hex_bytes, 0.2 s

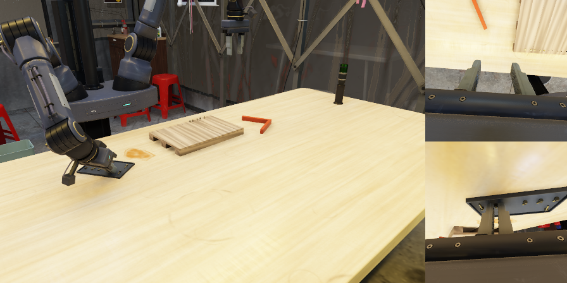R -311 459 853, 21 74 64, -95 0 31, 6. L 90 175 1332, 0 100 0, -77 0 -63, 48. Base. Camera 477, 0 40 92, 100 0 0

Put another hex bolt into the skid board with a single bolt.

7DF7FA7EB800800800FFF800800800800800800911800800800
